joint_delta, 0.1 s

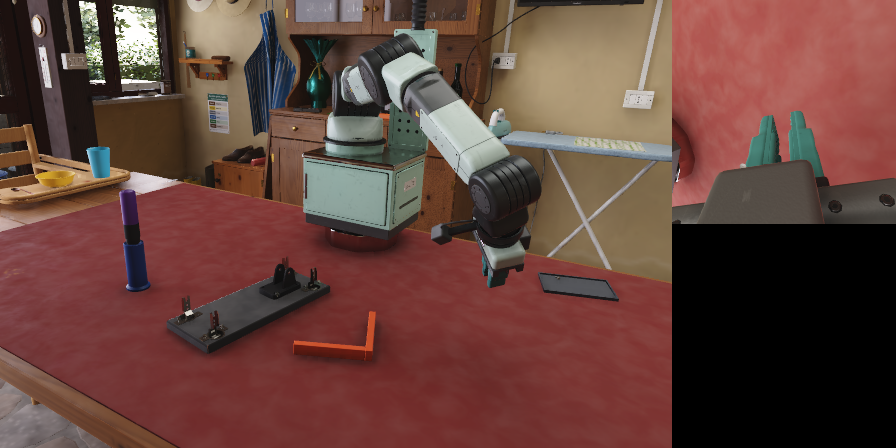R joints -35 74 28 54 -5 82 -75, 317 420 886, -56 -9 -83, 64 58 -50, 14. Camera 1125 572 1240, -82 -47 -33, -51 86 2

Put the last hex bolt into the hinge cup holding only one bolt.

R468512537505486504418500
